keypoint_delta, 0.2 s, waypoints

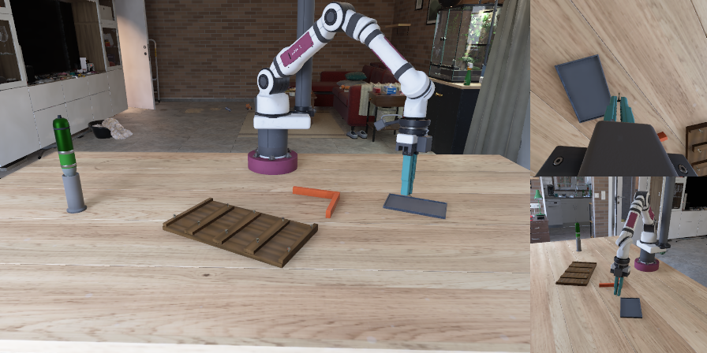R 345 343 852, -1 99 -11, -72 -8 -69, 6. Camera 410, 0 34 94, 100 0 0

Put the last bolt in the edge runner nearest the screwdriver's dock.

R459492499470499503478497509
